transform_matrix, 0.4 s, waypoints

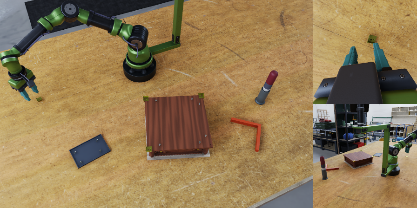R -3 -529 70, 5 3 -100, -60 80 0, 40. Camera 943 -341 1097, -53 24 -81, 41 91 1
matrix: -0.802 -0.595 0.046 -0.003 -0.594 0.804 0.034 -0.529 -0.057 0.000 -0.998 0.070; gripper: 0.040

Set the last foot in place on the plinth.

matrix: -0.386 -0.922 0.009 -0.006 -0.922 0.386 0.019 -0.527 -0.021 -0.001 -1.000 0.065
